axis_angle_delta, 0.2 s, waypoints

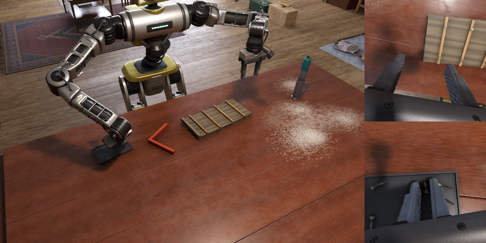R 324 -314 20, -58 -8 -81, -30 94 13, 15. L 359 320 199, 0 0 -100, 0 -100 0, 60. Base. Camera 1241 -427 880, -69 32 -65, 43 90 -1

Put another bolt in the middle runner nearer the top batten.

right position: 0.0 0.0 -0.2; rotation: 0.69 -0.62 0.39 0.2; gripper: 1.5
left position: 0.0 0.0 0.0
base: 0.0 0.0 0.0
